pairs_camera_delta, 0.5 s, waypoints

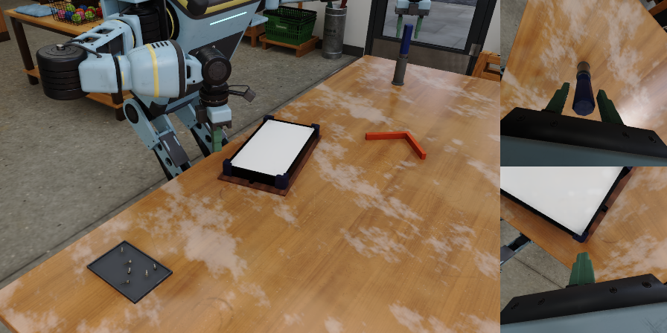R -83 -51 1081, 0 84 54, 36 51 -78, 0. L 571 -482 1568, 0 84 54, 97 13 -21, 52. Base. Camera 645, 0 -84 -55

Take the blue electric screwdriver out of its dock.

R: position x=+0 y=+0 z=+0 rotation rx=+0.0 ry=-0.1 rz=+0.1 grip=+1 | L: position x=+0 y=+17 z=+11 rotation rx=-0.1 ry=+0.0 rz=+0.0
